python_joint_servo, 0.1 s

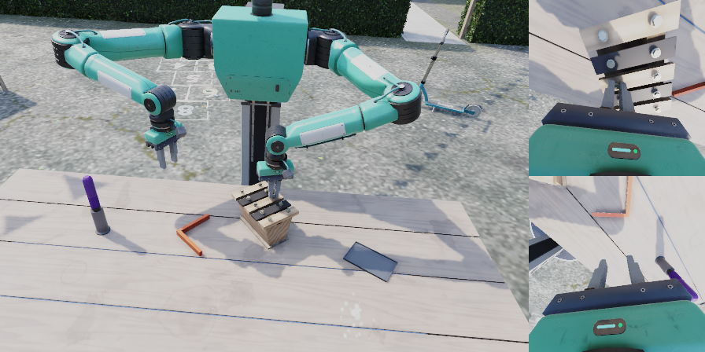R joints 96 56 -105 122 -93 79 5, 483 -250 1011, 0 0 -100, 87 -50 0, 37. L joints 86 30 -111 114 -103 71 -78, 469 88 900, 0 0 -100, 26 -97 0, 9. Torso joints 709. Base. Camera 1412 95 1659, -81 -4 -59, -7 100 4
right.servo_j([1.679, 0.980, -1.841, 2.122, -1.615, 1.385, 0.086])
right.gripper.move(0.037)
left.servo_j([1.499, 0.523, -1.934, 1.985, -1.805, 1.233, -1.368])
left.gripper.move(0.009)
torso.move(0.709)
base.move(0.000, 0.000, 0.000)

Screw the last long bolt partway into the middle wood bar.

left.servo_j([1.518, 0.516, -1.961, 1.985, -1.797, 1.211, -1.763])
left.gripper.move(0.007)
